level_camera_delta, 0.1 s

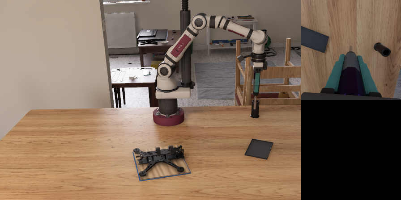R 471 612 1546, -1 100 -1, 20 1 98, 28. Camera 830, -2 38 92, 100 6 0

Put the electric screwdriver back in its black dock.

R522499550501487500472
